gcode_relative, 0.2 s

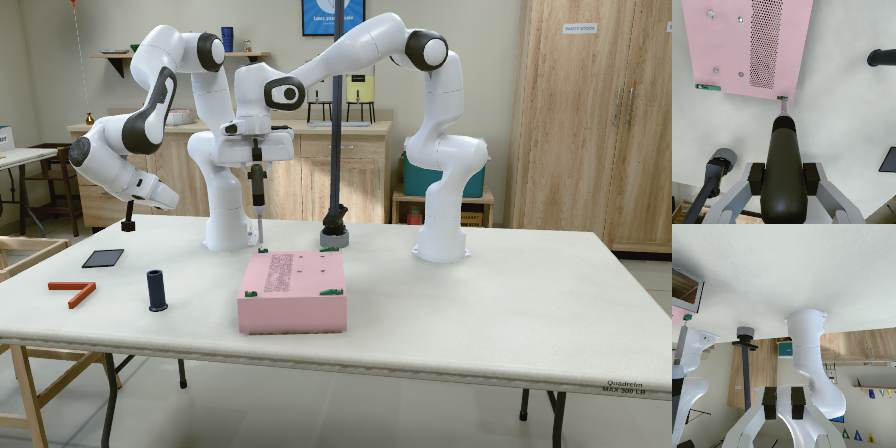R 431 -399 240, -72 26 -64, -34 -94 0, 12. L 373 -141 320, 3 1 -100, 34 -94 0, 32. Camera 1748 316 617, -94 -17 -29, -17 99 -1

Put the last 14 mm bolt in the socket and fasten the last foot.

T1 G91 G1 X0.0 Y-0.1 Z0.0
T2 G91 G1 X-0.7 Y0.0 Z-5.0 A0.0 B0.0 C0.0 S0.3
